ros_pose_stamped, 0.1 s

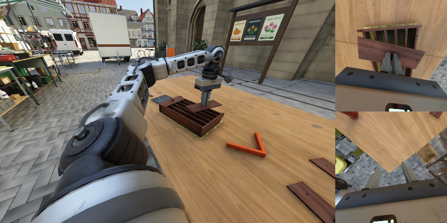R 332 -297 1031, 0 0 -100, 87 -49 0, 56. L 454 441 886, -1 0 -100, -100 3 1, 7. Base. Head 64 31. Camera 80 81 1128, 38 77 -51, 90 -44 0
right_pose: {position: {x: 0.3315, y: -0.2975, z: 1.0309}, orientation: {x: 0.864, y: 0.504, z: 0.000, w: 0.001}}
right_gripper: {position: 0.0561}
left_pose: {position: {x: 0.4538, y: 0.4414, z: 0.8860}, orientation: {x: 0.696, y: -0.718, z: -0.002, w: 0.004}}
left_gripper: {position: 0.0067}
base: {forward: 0.0000, left: 0.0000, turn_left: 0.000}
head: {pan: 1.118, tilt: 0.538}

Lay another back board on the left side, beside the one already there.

right_pose: {position: {x: 0.3314, y: -0.2975, z: 1.0310}, orientation: {x: 0.864, y: 0.504, z: 0.000, w: 0.001}}
left_pose: {position: {x: 0.4457, y: 0.4639, z: 0.8985}, orientation: {x: 0.712, y: -0.702, z: -0.002, w: 0.004}}
left_gripper: {position: 0.0000}
base: {forward: -0.0001, left: 0.0000, turn_left: 0.000}
